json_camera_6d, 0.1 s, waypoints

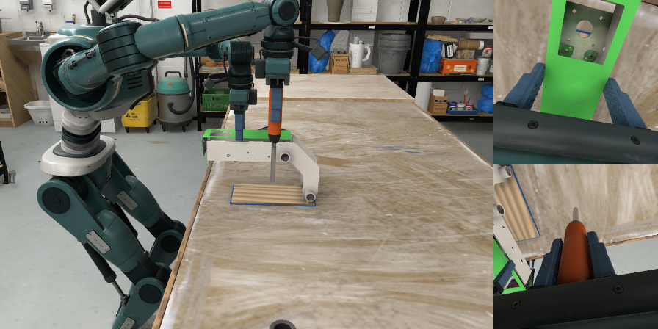R 61 -109 892, -1 92 40, -4 40 -92, 29. L -17 -93 1150, 0 92 38, 5 -38 92, 73. Base. Camera 560, 0 -92 -39
{"right": {"position": [0.061, -0.109, 0.892], "rotation": [0.999, 0.026, -0.031, -0.038, 0.401, -0.915], "gripper": 0.029}, "left": {"position": [-0.017, -0.093, 1.150], "rotation": [-0.999, -0.022, 0.050, 0.055, -0.384, 0.922], "gripper": 0.073}, "base": [0.000, 0.000, 0.000]}

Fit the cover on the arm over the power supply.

{"right": {"position": [0.061, -0.109, 0.892], "rotation": [0.999, 0.016, -0.033, -0.037, 0.400, -0.916], "gripper": 0.000}, "left": {"position": [-0.014, -0.089, 1.152], "rotation": [-0.998, -0.023, 0.051, 0.055, -0.384, 0.922], "gripper": 0.063}, "base": [0.000, 0.000, -0.001]}
